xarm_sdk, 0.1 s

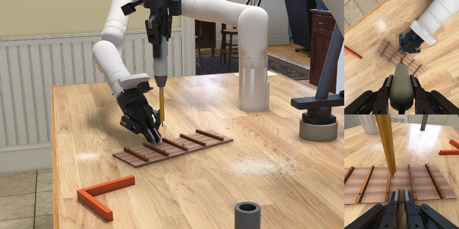R 448 -64 31, -28 77 -57, 94 34 0, 10. L 423 -39 262, 0 0 -100, -52 -86 0, 36. Camera 678 1230 450, -21 -94 -27, -97 22 -3
right.set_servo_cartesian([447.8, -64.3, 30.7, 179.8, -55.4, 110.1])
right.set_gripper_position(99)
left.set_servo_cartesian([422.6, -38.6, 261.6, 180.0, -0.1, -31.2])
left.set_gripper_position(355)

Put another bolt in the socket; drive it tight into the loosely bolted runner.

right.set_servo_cartesian([447.4, -65.1, 24.9, 180.1, -54.9, 109.8])
right.set_gripper_position(100)
left.set_servo_cartesian([419.2, -42.5, 260.6, 180.0, -0.1, -40.2])
left.set_gripper_position(257)
